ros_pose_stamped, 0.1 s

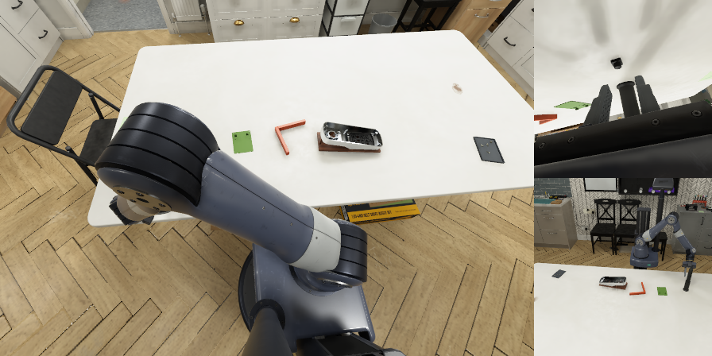R 359 422 52, 69 -9 -72, 13 99 0, 36. Base. Camera 4 149 676, 47 -5 -88, -10 -100 0
pose: {position: {x: 0.3586, y: 0.4217, z: 0.0515}, orientation: {x: 0.060, y: 0.925, z: -0.026, w: 0.375}}
gripper: {position: 0.0362}
base: {forward: 0.0000, left: 0.0000, turn_left: 0.000}

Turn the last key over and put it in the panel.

pose: {position: {x: 0.3591, y: 0.4215, z: 0.0479}, orientation: {x: 0.060, y: 0.925, z: -0.026, w: 0.375}}
gripper: {position: 0.0332}
